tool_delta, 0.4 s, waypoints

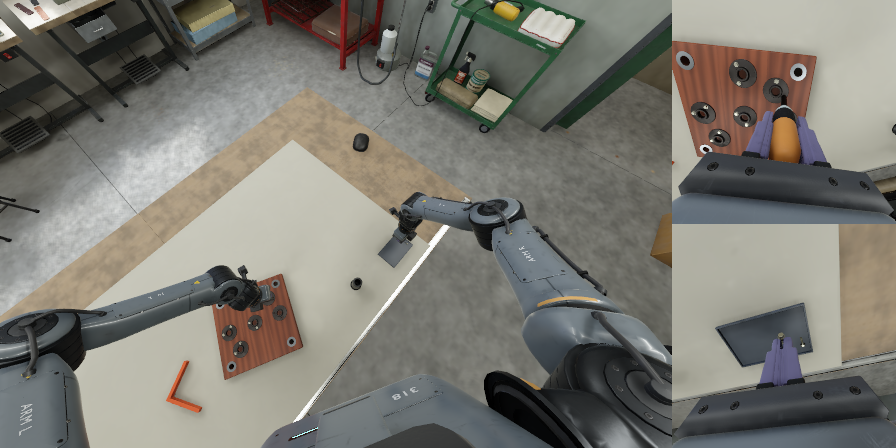R 292 964 300, 8 99 -10, 74 1 67, 3. L -264 861 46, -1 100 2, 96 1 27, 31. Base. Camera 1023, 0 93 36, 100 0 0

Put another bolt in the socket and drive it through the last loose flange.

R520373472507552492498 L493582417493507500469
